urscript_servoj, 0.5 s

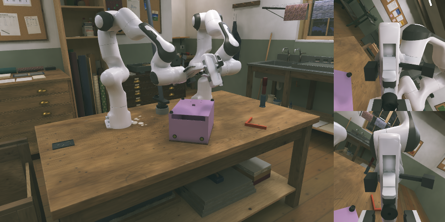R joints 44 -9 -20 145 106 72 -170, 450 -11 370, 0 100 0, 86 0 50, 36. L joints 20 -9 2 145 107 75 -79, 449 18 370, 0 -100 0, -50 0 86, 18. Camera 1519 -845 592, -82 48 -32, 51 86 -3
servoj([0.7653, -0.1498, -0.3517, 2.5224, 1.8567, 1.2579, -2.9677]) # right
rq_move(139) # right
servoj([0.3510, -0.1486, 0.0337, 2.5333, 1.8597, 1.3116, -1.3731]) # left
rq_move(198) # left

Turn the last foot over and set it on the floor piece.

servoj([0.6713, -0.2435, -0.4096, 2.5929, 1.6575, 1.2574, -2.7513]) # right
rq_move(152) # right
servoj([0.3389, -0.1354, 0.0652, 2.4458, 1.6421, 1.0982, -1.2222]) # left
rq_move(210) # left
